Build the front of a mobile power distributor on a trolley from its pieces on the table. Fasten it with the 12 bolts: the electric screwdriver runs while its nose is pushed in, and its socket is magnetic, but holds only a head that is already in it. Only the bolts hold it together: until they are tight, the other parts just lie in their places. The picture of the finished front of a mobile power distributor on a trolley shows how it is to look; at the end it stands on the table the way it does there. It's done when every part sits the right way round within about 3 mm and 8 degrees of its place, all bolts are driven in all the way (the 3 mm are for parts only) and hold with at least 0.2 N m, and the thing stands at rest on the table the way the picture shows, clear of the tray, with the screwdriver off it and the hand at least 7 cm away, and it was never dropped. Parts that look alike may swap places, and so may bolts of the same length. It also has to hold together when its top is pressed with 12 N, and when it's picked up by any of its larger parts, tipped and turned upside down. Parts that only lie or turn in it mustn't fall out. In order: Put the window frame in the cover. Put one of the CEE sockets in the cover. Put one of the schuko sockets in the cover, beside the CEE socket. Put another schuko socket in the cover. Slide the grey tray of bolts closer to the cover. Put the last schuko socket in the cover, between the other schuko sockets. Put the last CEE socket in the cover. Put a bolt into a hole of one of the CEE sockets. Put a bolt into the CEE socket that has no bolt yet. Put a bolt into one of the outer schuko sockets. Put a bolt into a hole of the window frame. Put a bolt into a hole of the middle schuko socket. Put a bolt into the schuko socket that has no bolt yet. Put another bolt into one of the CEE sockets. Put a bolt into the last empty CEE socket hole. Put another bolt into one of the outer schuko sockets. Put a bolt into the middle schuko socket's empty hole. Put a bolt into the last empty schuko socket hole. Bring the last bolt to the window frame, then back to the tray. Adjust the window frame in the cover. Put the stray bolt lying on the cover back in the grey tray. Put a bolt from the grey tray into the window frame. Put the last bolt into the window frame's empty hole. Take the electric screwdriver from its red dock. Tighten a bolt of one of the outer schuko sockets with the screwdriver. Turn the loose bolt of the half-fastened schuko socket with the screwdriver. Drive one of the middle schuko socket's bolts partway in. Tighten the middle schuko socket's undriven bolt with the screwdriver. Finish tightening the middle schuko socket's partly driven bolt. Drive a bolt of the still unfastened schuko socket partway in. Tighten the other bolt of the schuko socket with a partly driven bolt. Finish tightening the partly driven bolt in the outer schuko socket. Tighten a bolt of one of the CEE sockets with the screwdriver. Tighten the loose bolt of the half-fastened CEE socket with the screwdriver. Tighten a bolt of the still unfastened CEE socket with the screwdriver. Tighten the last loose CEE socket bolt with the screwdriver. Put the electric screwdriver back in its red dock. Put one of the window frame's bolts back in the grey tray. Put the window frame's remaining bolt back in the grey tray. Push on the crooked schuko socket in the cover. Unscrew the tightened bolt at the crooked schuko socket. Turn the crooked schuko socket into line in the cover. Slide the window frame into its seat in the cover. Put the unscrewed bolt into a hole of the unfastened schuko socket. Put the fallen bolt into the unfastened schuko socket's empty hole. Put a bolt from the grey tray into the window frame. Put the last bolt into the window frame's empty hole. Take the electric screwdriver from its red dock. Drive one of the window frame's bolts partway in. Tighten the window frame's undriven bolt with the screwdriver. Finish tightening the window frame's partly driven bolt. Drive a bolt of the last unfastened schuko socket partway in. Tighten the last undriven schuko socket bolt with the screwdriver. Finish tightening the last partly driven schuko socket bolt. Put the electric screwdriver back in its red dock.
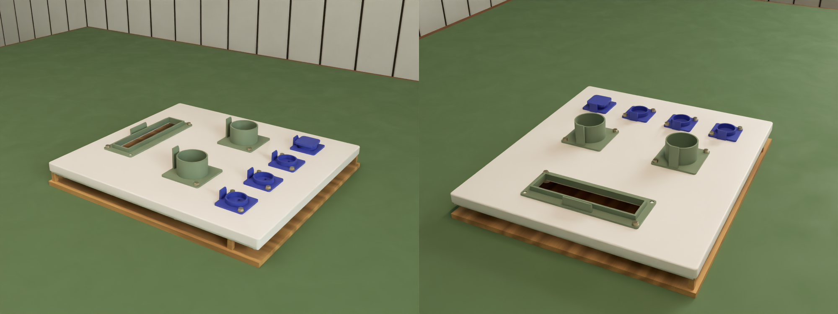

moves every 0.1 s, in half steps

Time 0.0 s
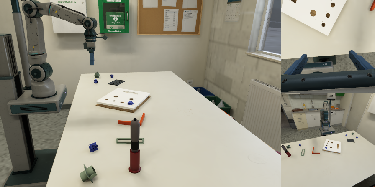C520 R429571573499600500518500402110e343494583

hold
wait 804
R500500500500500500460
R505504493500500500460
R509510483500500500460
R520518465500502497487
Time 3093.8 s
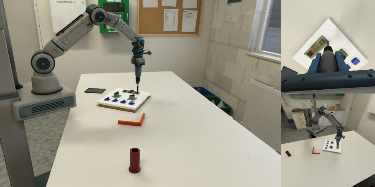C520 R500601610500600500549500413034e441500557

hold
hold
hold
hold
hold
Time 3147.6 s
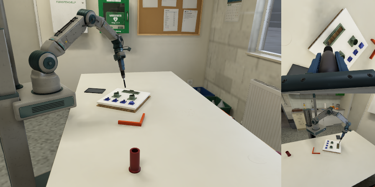C520 R470598639519592467545462419034e420505588

R563478436519500512500
R572482431522500515500
R575484428524500514500
R575486428524502514500
R569484433522500512500e548488423
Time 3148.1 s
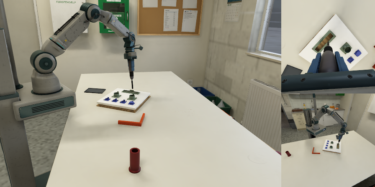C520 R488594622508599486548484414034e431497569

R563482442521500511500
R550484451517500509500
R533488464511500506500
R519492480506500503500
R509496492
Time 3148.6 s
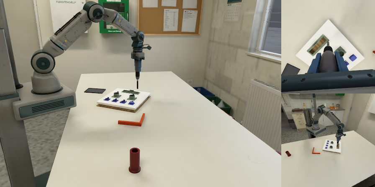C520 R500591610501600500548499412034e439497556

R503498497
R500498500500500500500
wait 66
R499498499
R499506499
R499518499
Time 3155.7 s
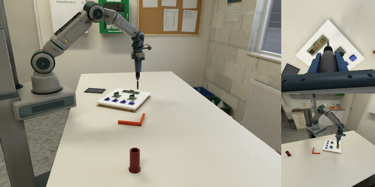C520 R500592610501600500548499413034e439497556

R499530499
R500534497
R500528497
R500516500501500499500
R500506500
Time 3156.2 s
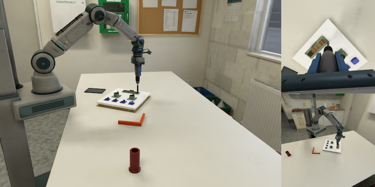C520 R500599610501600500548500413034e441499557

hold
hold
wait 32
R499500499
R499502499
R500504500
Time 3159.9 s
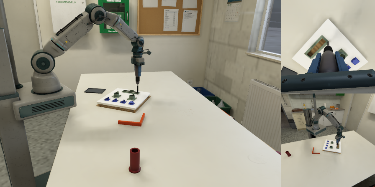C520 R500600610501600500548500413034e441499557

R500504500
R500502500
R501502499
R501504499
R501506499
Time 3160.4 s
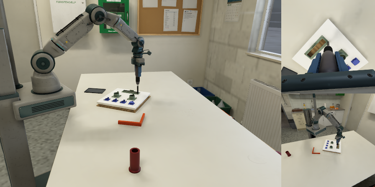C520 R500601610501600501548500413034e441500557

R500508500500500500500
hold
hold
hold
hold
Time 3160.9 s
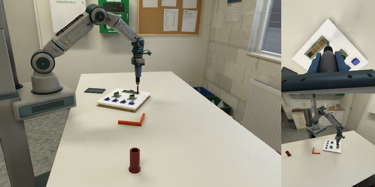C520 R500601610501600501548500412034e441500557

hold
hold
hold
hold
hold
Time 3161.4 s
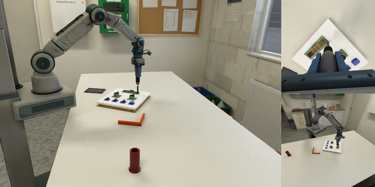C520 R500601610501600501548500412034e441500557

hold
hold
hold
hold
hold
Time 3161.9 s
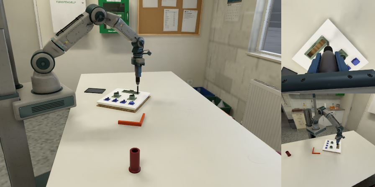C520 R500601610501600501548500412034e441500557

hold
hold
hold
hold
hold
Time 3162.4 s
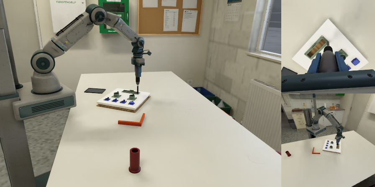C520 R500601610501600501548500412034e441500557

hold
hold
hold
hold
hold
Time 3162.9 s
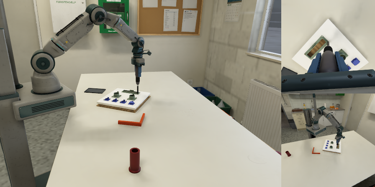C520 R500601610501600501548500412034e441500557

hold
hold
hold
hold
hold
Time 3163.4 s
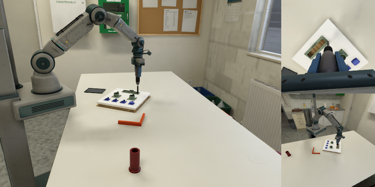C520 R500601610501600501548500412034e441500557

hold
hold
hold
hold
hold
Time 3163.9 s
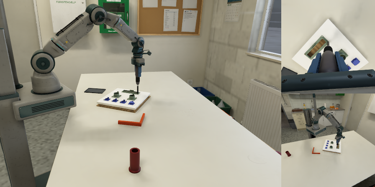C520 R500601610501600501548500412034e441500557

hold
hold
hold
hold
hold
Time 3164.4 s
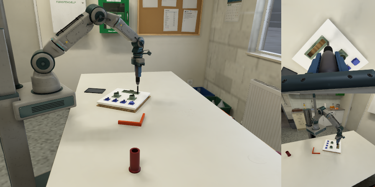C520 R500601610501600501548500412034e441500557

R501506499
hold
hold
R500504500
hold
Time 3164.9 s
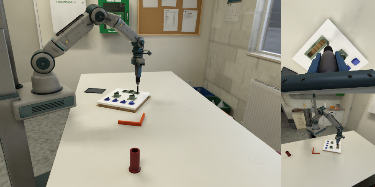C520 R500601610501600501548500412034e442500557

R500502500
hold
hold
hold
hold
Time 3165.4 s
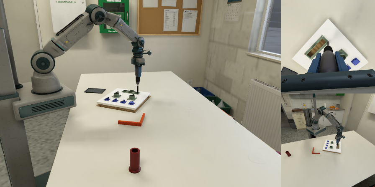C520 R500601610501600501548500412034e441500557

hold
hold
hold
hold
hold
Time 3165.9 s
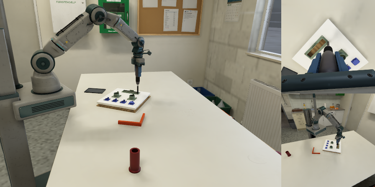C520 R500601610501600501548500412034e441500557

hold
hold
hold
hold
hold
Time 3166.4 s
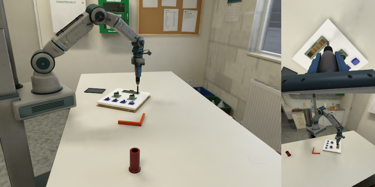C520 R500601610501600501548500412034e441500557

hold
hold
hold
hold
hold
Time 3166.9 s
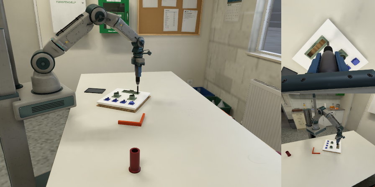C520 R500601610501600501548500412034e441500557

hold
hold
hold
hold
hold
